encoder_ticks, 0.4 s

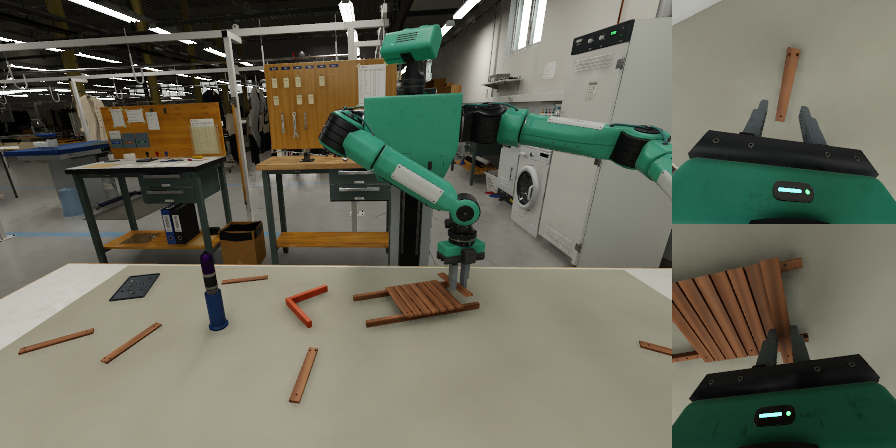R joints 92 -12 -120 80 -84 59 -119, 491 176 56, 3 1 -100, -49 87 0, 19. L joints 69 68 -84 70 87 -74 76, 590 617 76, 0 0 -100, 96 -29 0, 46. Torso joints 647. Base. Camera 1326 107 515, -90 -29 -33, -30 95 -4
3093,1914,677,2960,1092,2720,696,19,2830,2817,1096,2849,3038,1202,2912,46,647,0,0,2048

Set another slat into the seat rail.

3077,1910,669,2946,1085,2713,693,15,2830,2817,1096,2849,3038,1202,2912,46,647,0,0,2048
